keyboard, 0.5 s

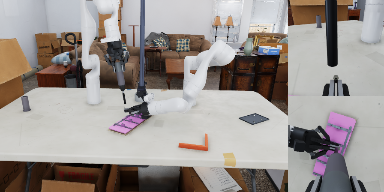R -132 269 1219, 15 99 -8, -96 17 21, 38. L -85 502 1198, -86 26 45, 46 0 89, 2. Camera 585, 0 33 94, 100 0 0

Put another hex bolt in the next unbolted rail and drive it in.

R> d20 f5 s1 i4 j7 x10 L> x2
